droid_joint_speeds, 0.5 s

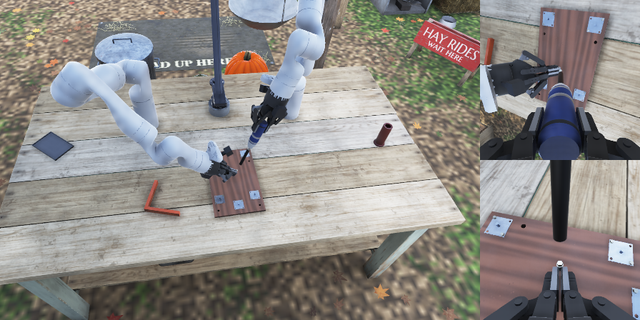R joints -15 59 -49 108 -12 24 100, 424 -1 830, -18 68 -71, 97 26 0, 2. L joints 45 6 28 111 -27 54 -14, 397 105 1038, 9 -36 -93, -16 91 -37, 34. Camera 1171 -114 1844, -61 12 -78, 15 99 3

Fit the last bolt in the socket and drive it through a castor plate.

[0.00, 0.00, 0.00, 0.00, 0.00, 0.00, 0.00, 1.00, 0.00, 0.07, -0.02, 0.04, -0.07, -0.10, 0.05, 0.99]
